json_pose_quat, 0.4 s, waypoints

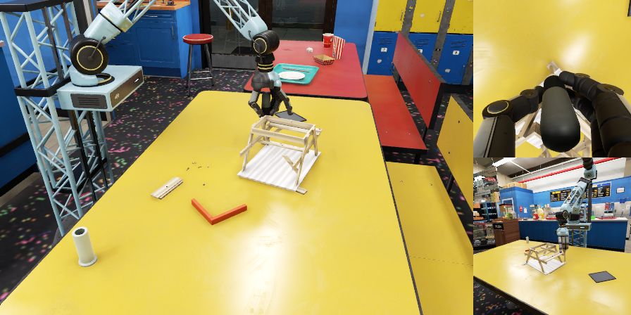R 747 70 154, 3 2 -100, 90 44 4, 23, tips 0 -21 175, 30 19 177, 0 25 178, -30 95 176. Base. Camera 826 -1326 729, -12 86 -49, 99 14 -1
{"arm": {"position": [0.747, 0.070, 0.154], "rotation": [0.009, 0.528, 0.849, 0.018], "gripper": 0.023, "thumb": [0.000, -0.021, 0.175], "index": [0.030, 0.019, 0.177], "middle": [0.000, 0.025, 0.178], "ring": [-0.030, 0.095, 0.176]}, "base": [0.000, 0.000, 0.000]}

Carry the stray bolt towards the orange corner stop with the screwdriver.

{"arm": {"position": [0.754, 0.074, 0.156], "rotation": [0.001, 0.233, 0.972, 0.025], "gripper": 0.009, "thumb": [0.000, 0.002, 0.165], "index": [0.030, -0.002, 0.168], "middle": [0.000, 0.007, 0.172]}}
